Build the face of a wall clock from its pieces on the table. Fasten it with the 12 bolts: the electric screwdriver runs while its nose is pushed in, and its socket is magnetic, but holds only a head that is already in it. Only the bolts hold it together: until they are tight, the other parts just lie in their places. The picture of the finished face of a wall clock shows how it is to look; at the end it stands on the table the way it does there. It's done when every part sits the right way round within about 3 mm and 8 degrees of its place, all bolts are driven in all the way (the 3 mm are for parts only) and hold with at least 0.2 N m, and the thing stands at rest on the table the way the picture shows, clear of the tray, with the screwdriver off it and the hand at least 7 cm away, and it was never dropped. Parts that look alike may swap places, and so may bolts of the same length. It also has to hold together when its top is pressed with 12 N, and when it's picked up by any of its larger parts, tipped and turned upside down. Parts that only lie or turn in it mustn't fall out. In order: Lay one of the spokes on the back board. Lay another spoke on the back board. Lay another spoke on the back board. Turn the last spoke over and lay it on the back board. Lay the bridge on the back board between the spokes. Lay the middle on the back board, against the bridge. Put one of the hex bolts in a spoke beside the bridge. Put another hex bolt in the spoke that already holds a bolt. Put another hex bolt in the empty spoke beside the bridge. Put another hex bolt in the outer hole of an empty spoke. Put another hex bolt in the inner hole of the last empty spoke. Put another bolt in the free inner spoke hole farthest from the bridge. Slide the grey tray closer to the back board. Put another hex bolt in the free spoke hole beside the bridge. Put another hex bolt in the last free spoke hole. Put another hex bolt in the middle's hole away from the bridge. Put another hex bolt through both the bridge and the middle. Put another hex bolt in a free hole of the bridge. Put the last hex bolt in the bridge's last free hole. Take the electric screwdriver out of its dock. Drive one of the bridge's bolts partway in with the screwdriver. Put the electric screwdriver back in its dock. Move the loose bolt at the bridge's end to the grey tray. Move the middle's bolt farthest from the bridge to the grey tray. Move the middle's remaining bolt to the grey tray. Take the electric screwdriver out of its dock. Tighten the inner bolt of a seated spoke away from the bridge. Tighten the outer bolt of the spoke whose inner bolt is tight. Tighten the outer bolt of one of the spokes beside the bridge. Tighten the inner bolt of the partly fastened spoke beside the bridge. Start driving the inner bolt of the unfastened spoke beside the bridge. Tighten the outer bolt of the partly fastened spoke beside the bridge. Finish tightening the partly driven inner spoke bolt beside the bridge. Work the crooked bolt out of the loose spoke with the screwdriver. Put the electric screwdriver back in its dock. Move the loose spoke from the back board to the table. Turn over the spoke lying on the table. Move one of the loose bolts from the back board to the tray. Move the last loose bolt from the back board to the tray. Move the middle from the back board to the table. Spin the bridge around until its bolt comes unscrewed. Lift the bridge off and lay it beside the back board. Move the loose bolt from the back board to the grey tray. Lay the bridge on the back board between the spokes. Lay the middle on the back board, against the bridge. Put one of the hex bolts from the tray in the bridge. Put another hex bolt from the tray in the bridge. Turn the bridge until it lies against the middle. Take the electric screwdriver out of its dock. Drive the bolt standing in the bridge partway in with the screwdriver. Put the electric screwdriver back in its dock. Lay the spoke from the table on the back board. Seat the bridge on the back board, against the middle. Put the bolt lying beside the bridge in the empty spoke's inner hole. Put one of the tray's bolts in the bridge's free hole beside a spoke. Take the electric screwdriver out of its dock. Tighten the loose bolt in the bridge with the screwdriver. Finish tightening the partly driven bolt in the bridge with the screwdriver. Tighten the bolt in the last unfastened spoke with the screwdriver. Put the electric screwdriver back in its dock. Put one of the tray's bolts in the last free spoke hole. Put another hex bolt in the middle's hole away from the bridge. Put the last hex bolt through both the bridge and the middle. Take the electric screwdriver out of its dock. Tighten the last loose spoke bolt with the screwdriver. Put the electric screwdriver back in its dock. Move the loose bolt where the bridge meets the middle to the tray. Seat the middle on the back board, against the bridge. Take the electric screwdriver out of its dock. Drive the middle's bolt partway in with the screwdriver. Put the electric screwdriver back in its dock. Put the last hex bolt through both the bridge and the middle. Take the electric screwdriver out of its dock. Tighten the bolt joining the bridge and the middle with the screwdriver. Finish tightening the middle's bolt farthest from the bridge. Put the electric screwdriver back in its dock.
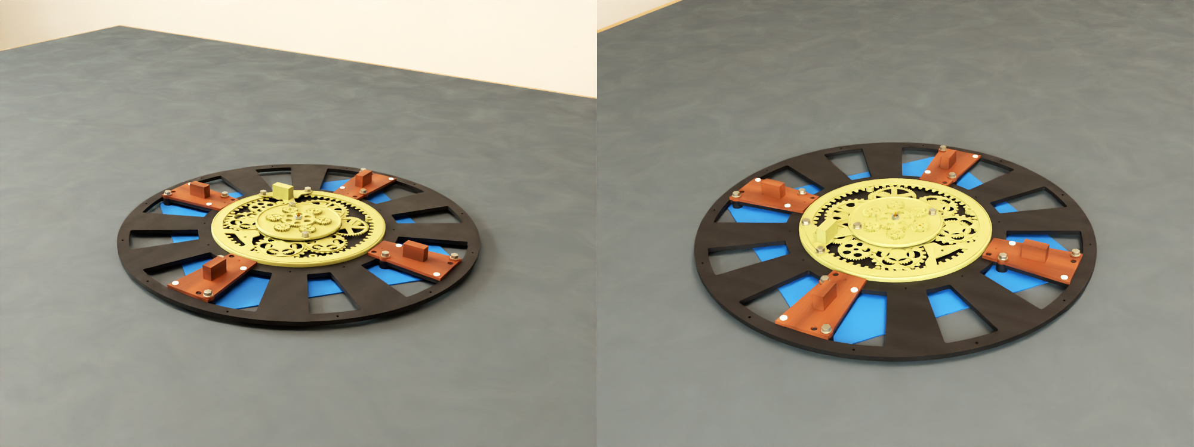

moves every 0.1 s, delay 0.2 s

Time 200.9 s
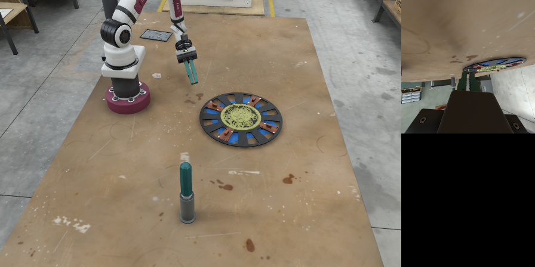C543 R499685520528552419596483522006

R523501455489496506500
R517506468492497505500
R510510481495498503500
R504511493
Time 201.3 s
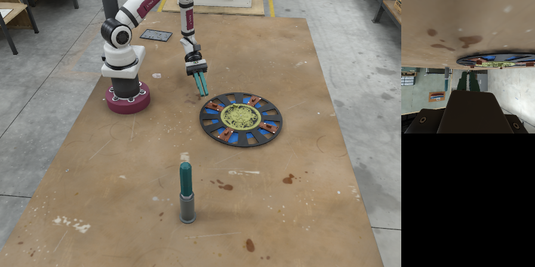C543 R508686501527541413596495528006

R501508498
R500504500
hold
hold
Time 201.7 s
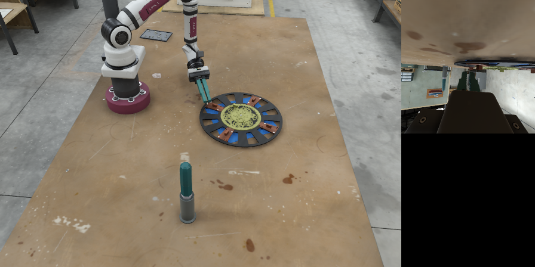C543 R510689497528539412596498529006

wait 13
R499502500
R499505501500500499500
R499506501500500498500
hold
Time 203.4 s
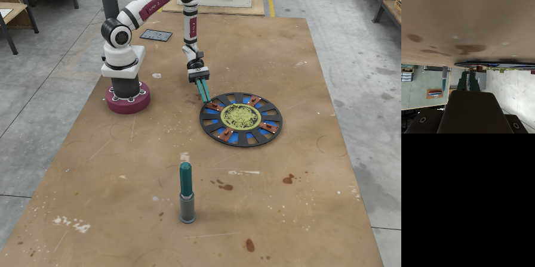C543 R509690497528539412596498529006

R499501500
hold
hold
hold
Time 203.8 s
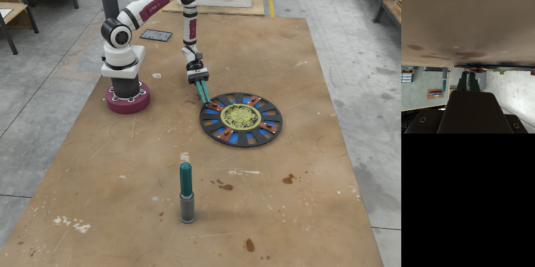C543 R509691498528538412596496529006

hold
hold
hold
R500500500500500501500
R501500500499500502500
R501500500499500502500
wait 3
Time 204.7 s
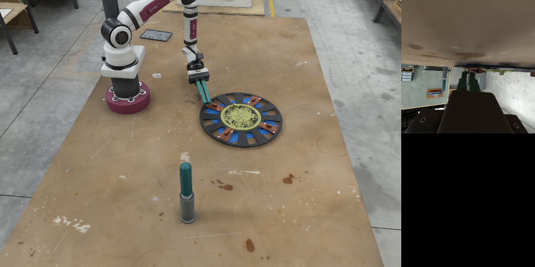C543 R509691498527538412596498529006

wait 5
R500501500
R500502500
R500503500
R500504500
R500503500
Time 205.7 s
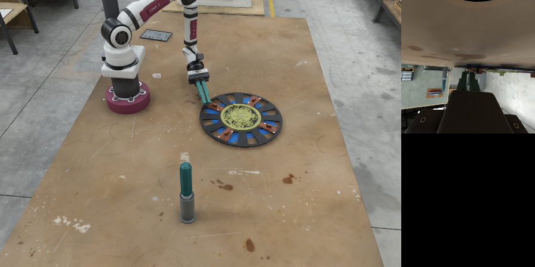C543 R509692498527538412596499529006

R500503500
hold
R500502500
hold
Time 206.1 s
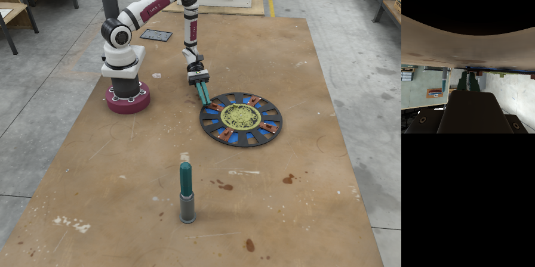C543 R509693498527538412596498529006

hold
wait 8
R501501500501500501509
R501500500
R500500500
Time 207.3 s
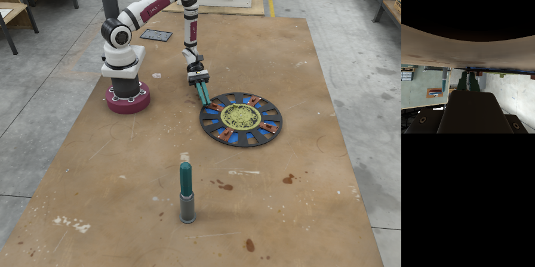C543 R509693498527538412596498529006

hold
R500500500500499500514
R500500500500500500504
R500500500500500500497
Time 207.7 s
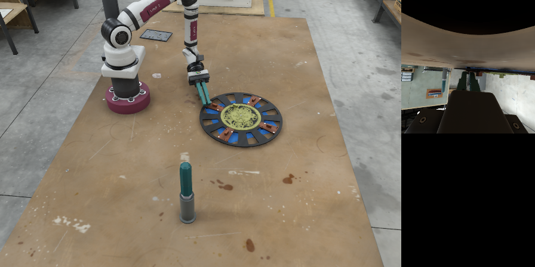C543 R509693498527539412596499529007

hold
R500500500500500500497
R500500500500500500497
R500499500
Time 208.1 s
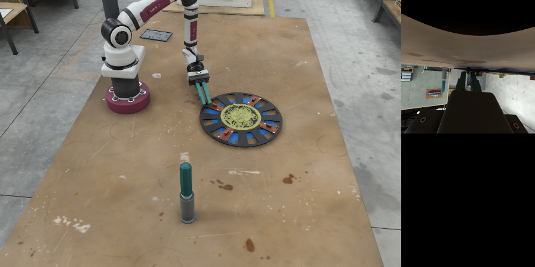C543 R509693498528539412596499529016

R500497500
R500494500500500500497
R500491500
R500492500
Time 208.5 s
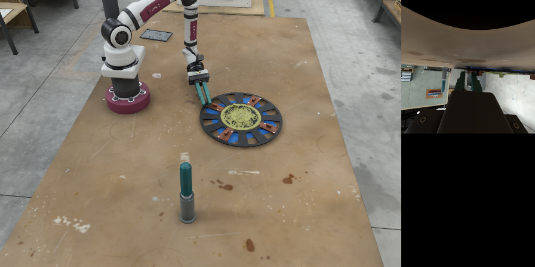C543 R509693498528539412596499530013

hold
hold
hold
hold
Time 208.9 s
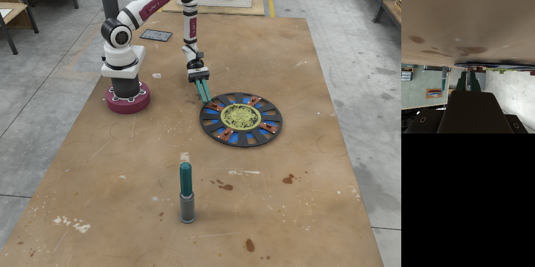C543 R509690498528539412596499529009

hold
R500500500500500500505
hold
hold
R500500500500500500497
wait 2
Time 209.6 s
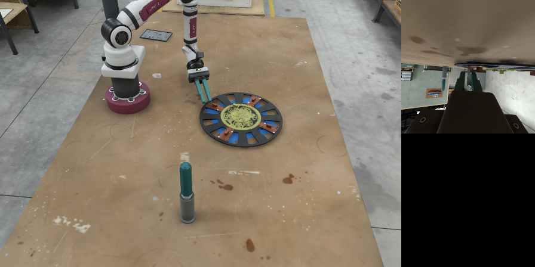C543 R509690498528539412596499529014

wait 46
R500497501
R499493504501500499500
R496491513504502496500
R491492528509504493500
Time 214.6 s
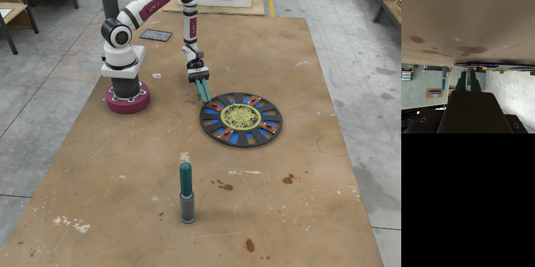C543 R509690498528539412596499529010

R487494542513505490500
R485498550515507488500
R483501555517509487500
R482502558518509487500
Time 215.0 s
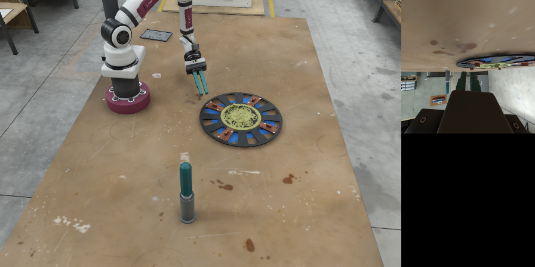C543 R506686509528546416596487525010

R483502558518510488500
R484502558518511489500
R484503558519512489500
R483503558519512489500
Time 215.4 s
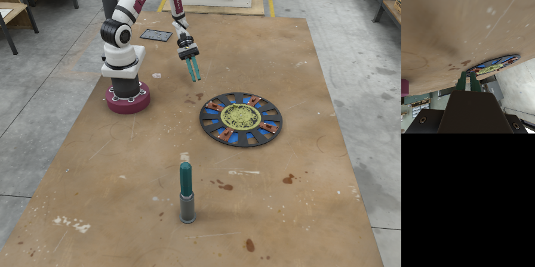C543 R498686532529560426593465507010

R482503557518513490500
R482502557518513491500
R483501558519514492500
R483499559519514492500
